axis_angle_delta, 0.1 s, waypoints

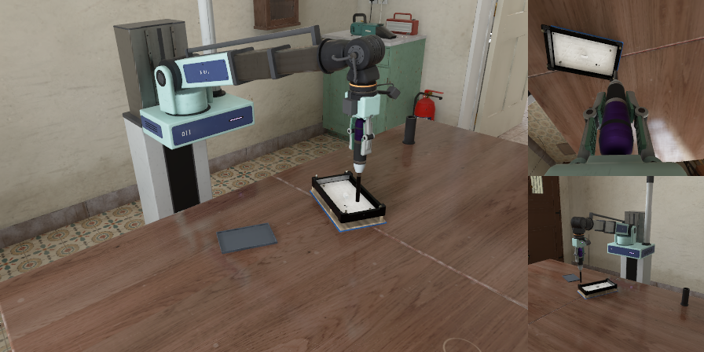R 750 107 240, 0 0 -100, 99 -17 0, 32. Base. Camera 1396 -669 658, -72 53 -44, 61 79 -5

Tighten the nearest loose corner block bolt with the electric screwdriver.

position: -0.6 -1.5 0.0; rotation: 0.77 0.18 0.61 0.6; gripper: 2.3
base: 0.0 0.0 0.0
